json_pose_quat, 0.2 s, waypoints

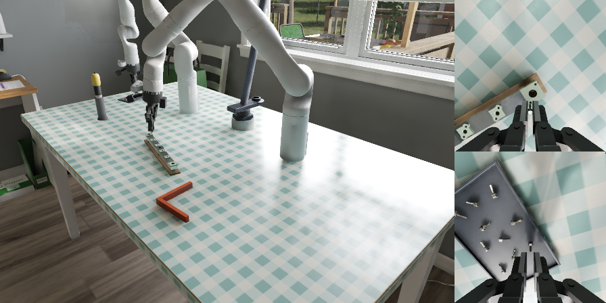R 133 -743 802, 0 0 -100, -31 -95 0, 8. L 382 -122 836, 10 -10 -99, -68 -73 1, 5. Camera 980 1032 1339, -59 -68 -44, -76 65 -1
{"right": {"position": [0.133, -0.743, 0.802], "rotation": [0.001, 0.988, -0.157, 0.000], "gripper": 0.008}, "left": {"position": [0.382, -0.122, 0.836], "rotation": [0.030, 0.928, -0.367, 0.065], "gripper": 0.005}}

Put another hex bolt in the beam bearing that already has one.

{"right": {"position": [0.133, -0.744, 0.795], "rotation": [0.002, 0.988, -0.157, 0.001], "gripper": 0.009}, "left": {"position": [0.383, -0.124, 0.831], "rotation": [0.032, 0.928, -0.365, 0.062], "gripper": 0.000}}
